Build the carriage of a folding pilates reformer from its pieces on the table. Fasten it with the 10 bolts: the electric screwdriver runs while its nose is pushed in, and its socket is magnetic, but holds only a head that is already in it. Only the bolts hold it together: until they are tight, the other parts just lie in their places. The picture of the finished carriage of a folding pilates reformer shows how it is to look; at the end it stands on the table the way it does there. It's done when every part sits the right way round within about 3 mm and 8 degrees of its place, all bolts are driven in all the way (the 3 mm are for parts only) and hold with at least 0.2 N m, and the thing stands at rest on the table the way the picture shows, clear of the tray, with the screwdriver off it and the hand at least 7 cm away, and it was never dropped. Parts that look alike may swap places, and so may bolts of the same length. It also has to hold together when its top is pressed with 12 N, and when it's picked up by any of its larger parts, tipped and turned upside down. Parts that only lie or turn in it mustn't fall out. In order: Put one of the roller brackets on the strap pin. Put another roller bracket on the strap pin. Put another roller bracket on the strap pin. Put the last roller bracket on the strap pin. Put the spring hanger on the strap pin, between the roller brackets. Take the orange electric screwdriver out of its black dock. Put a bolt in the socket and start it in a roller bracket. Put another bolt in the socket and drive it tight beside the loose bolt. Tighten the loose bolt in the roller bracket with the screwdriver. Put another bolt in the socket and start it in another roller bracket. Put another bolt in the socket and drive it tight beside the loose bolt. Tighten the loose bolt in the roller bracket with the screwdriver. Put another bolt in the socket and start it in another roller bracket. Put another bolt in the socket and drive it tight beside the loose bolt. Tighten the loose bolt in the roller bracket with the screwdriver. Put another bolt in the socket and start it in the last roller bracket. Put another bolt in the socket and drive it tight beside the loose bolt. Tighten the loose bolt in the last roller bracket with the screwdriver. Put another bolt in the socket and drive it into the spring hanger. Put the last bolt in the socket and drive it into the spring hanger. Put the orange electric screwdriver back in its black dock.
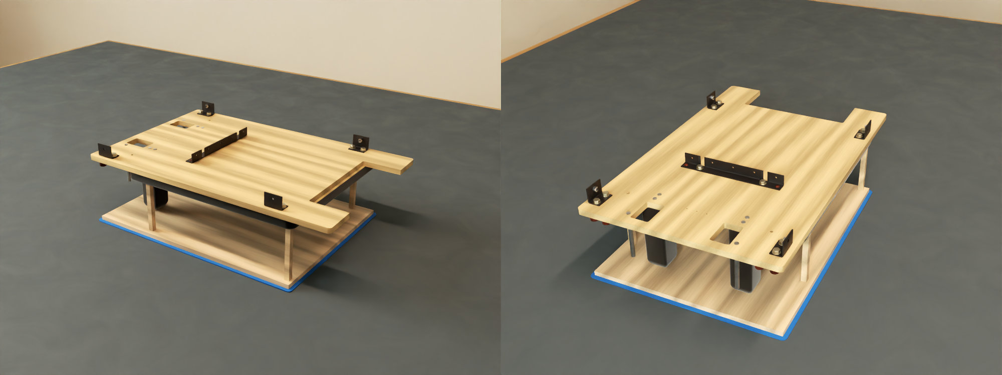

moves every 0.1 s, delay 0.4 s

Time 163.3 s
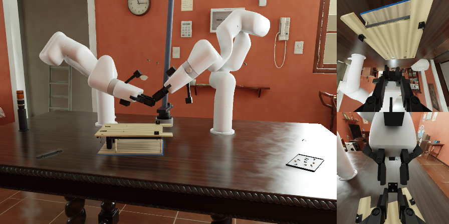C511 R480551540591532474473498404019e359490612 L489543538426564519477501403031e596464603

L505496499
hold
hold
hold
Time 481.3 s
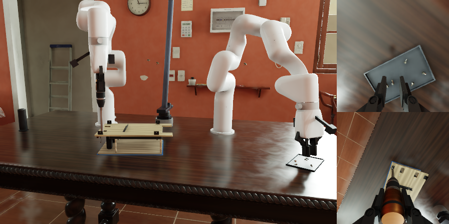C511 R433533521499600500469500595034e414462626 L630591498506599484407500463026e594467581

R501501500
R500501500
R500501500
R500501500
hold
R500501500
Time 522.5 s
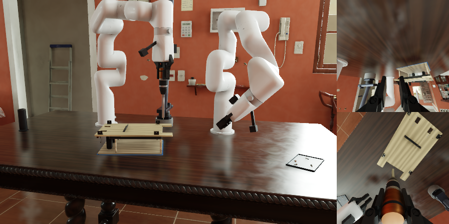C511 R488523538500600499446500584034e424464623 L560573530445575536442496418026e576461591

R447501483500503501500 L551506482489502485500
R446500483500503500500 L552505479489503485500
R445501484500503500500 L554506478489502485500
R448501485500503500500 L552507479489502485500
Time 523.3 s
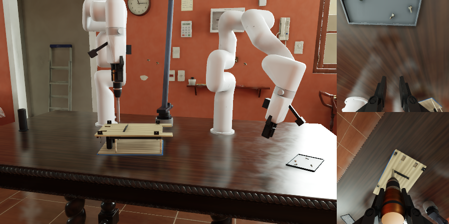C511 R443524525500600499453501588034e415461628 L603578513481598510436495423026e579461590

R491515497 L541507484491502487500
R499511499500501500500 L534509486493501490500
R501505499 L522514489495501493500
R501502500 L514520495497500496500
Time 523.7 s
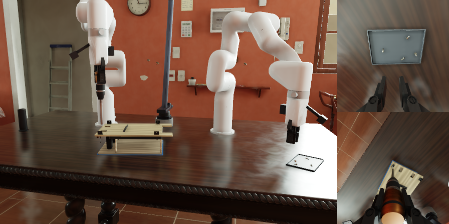C511 R431528521500600499455500589034e414461627 L623581506502600496432498426026e585463588

L503519498
L500513499
L501506500
hold
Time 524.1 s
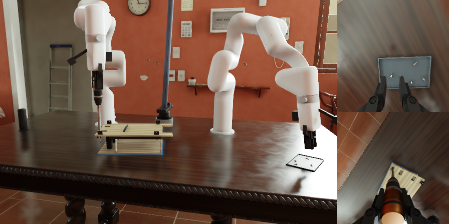C511 R430531521500600499456500590034e414462626 L634587501512599489432500427026e592466584

hold
L499500500
hold
hold
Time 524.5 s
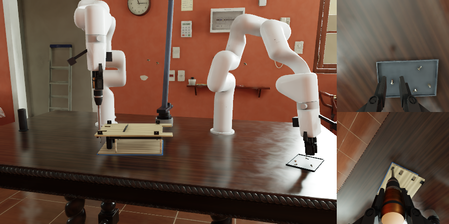C511 R431531521500600499456500590034e414462626 L634590501512599488431500427026e594467582

hold
hold
hold
hold
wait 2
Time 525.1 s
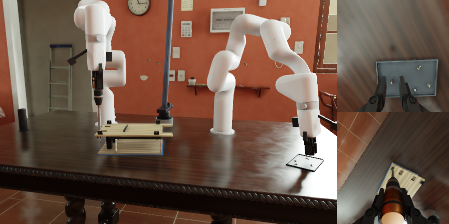C511 R431531521500600499456500590034e414462626 L634590501512599488431500427026e593467582

hold
hold
hold
hold
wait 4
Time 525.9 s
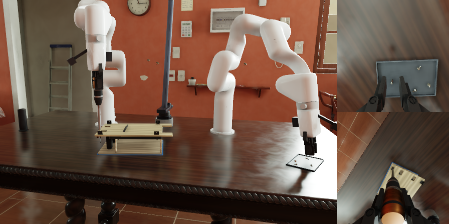C511 R431531521500600499456500590034e414462626 L634590501512599488431500427026e593467582

R499499500
R498500500
R496501500
R497504500
R499505500
R500504500
hold
R500499500
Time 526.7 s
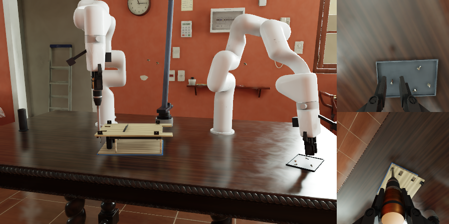C511 R429532521500600499456500590034e414462626 L634590501512599488431500427026e593467582

hold
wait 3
R500500500
R500501500
hold
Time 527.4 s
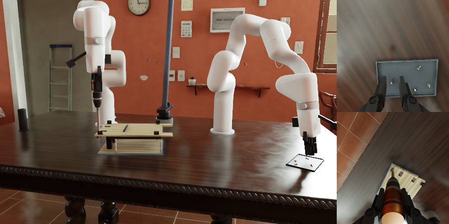C511 R430533521500600499456500590034e414462626 L634590501512599488431500427026e593467582

R500501500
hold
R500501500
hold
R500500500
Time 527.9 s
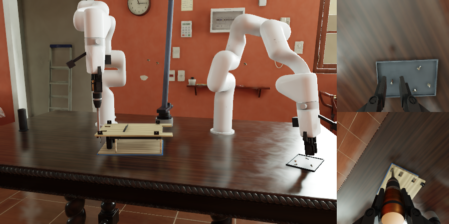C511 R430534521500600499456500590034e414462626 L634590501512599488431500427026e593467582

R500500500
R500501500
hold
R500500500
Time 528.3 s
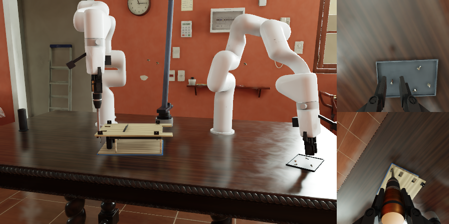C511 R430535521500600499456500590034e414462626 L634590501512599488431500427026e593467582

R500501500
hold
hold
hold
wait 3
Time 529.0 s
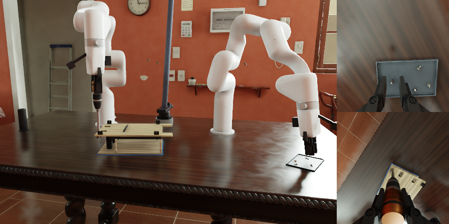C511 R429535521500600500456500590034e414462626 L634590501512599488431500427026e593467582

hold
R500502500
R500503500
R500504500
hold
R500504500
hold
R500505500
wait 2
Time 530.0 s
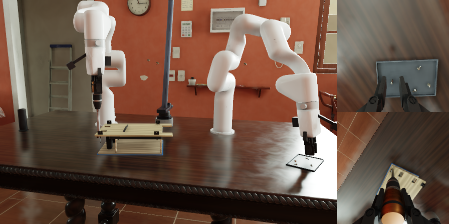C511 R429535521500600500456500590034e414462626 L634590501512599488431500427026e593467582

hold
R500505501
hold
hold
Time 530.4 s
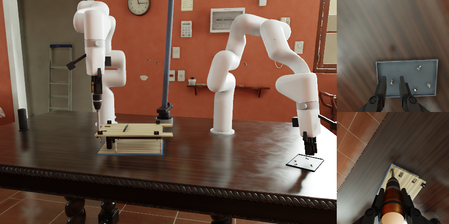C511 R429536521500600500456500590034e414462626 L634590501512599488431500427026e593467582

hold
R500505500
hold
hold
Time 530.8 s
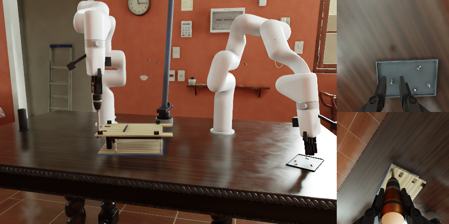C511 R429536521500600499456500590034e414462626 L634590501512599488431500427026e593467582

hold
hold
R500505500
hold
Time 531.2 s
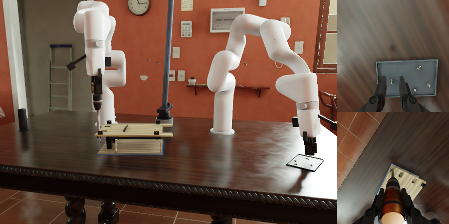C511 R429536521500600500456500590034e414462626 L634590501512599488431500427026e593467582

hold
hold
R500505501
hold
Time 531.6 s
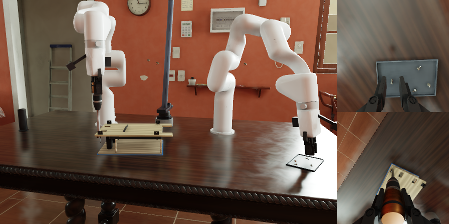C511 R429536521500600500456500590034e414462626 L634590501512599488431500427026e593467582

hold
R500505500
hold
hold
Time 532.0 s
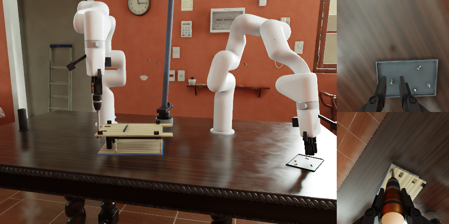C511 R429536521500600500456500590034e414462626 L634590501512599488431500427026e593467582

hold
hold
hold
hold
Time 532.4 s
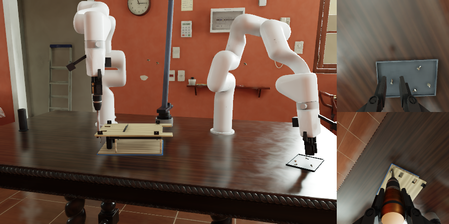C511 R429536521500600500456500590034e414462626 L634590501512599488431500427026e593467582

hold
hold
hold
hold
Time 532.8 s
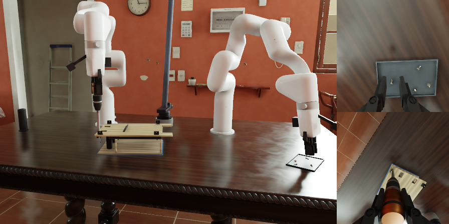C511 R429537521500600500455500589034e414462626 L634590501512599488431500427026e593467582

hold
R500502500
R500498500
R500492500
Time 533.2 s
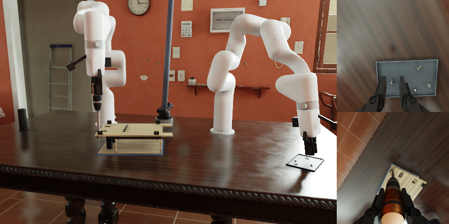C511 R429536521500600500456500590034e414462626 L634590501512599488431500427026e593467582

R501486500
R504481500
R510484500
R513495502
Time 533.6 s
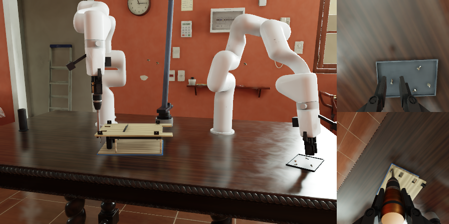C511 R429536521500600499456500590034e414462626 L634590501512599488431500427026e593467582

R511499501
R506498500
hold
hold
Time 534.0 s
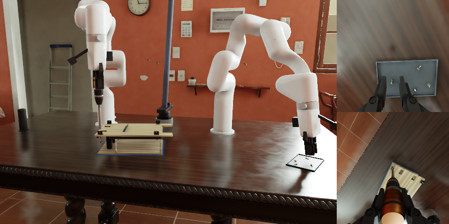C511 R433531521500600500456500590034e414462626 L634590501512599488431500427026e593467582

hold
hold
hold
hold
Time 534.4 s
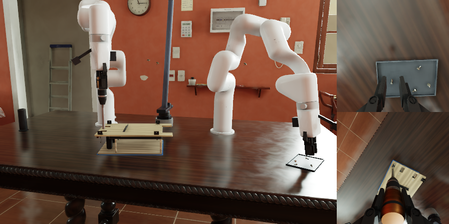C511 R434531521500600499456500590034e414462626 L634590501512599488431500427026e593467582

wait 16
R500499500500501500500
R499499500500505500500
R497499499500508500500
R496500498500510500500
R496501498500509500500
R498504499500506500500
R499506500
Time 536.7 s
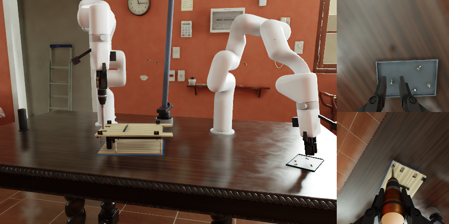C511 R434531521500600500461500592034e414462626 L634590501512599488431500427026e593467582

R499507501
R500505501
R500502500
hold
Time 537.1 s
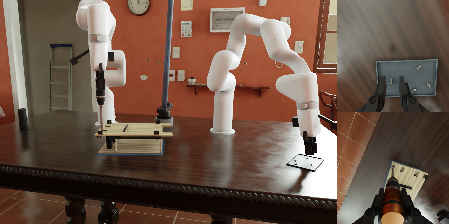C511 R433532521500600500470500595034e414462625 L634590501512599488431500427026e593467582

hold
hold
hold
hold
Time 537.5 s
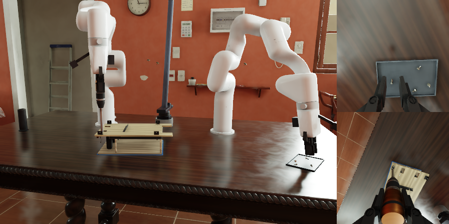C511 R433534521500600500470500595034e414462626 L634590501512599488431500427026e593467582

R500500500
hold
R500501501
hold
R500501500
hold
R500501500
R500501500
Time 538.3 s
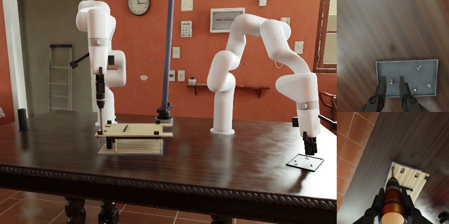C511 R433535521500600500470500595034e414462626 L634590501512599488431500427026e593467582

hold
hold
hold
hold
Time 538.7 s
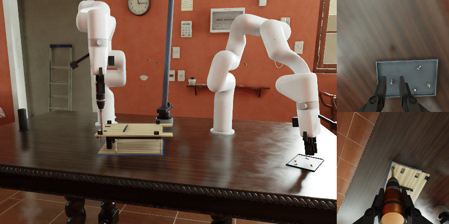C511 R433535521500600499470500595034e414462626 L634590501512599488431500427026e593467582

hold
hold
hold
hold
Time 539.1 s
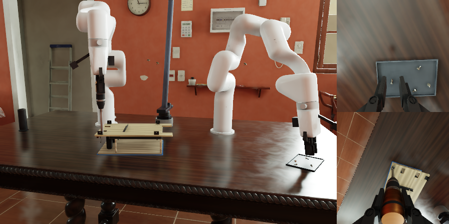C511 R433535521500600500470500595034e414462625 L634590501512599488431500427026e593467582

hold
hold
hold
hold
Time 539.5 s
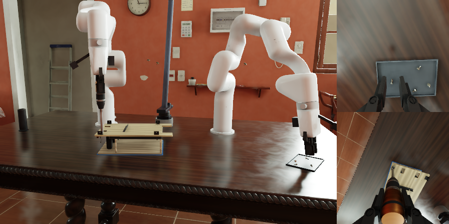C511 R433535521500600500470500595034e414462625 L634590501512599488431500427026e593467582

R500501501
R499500501
hold
R499498499
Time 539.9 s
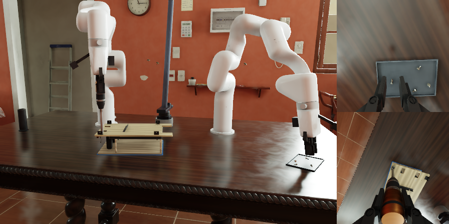C511 R433535521500600500470500595034e414462625 L634590501512599488431500427026e593467582

hold
R500499499
R501499499
hold
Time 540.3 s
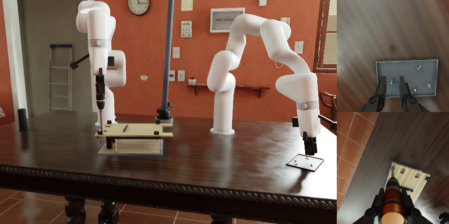C511 R433535521500600499470501595034e414462626 L634590501512599488431500427026e593467582

R501500500
R501501501
hold
hold
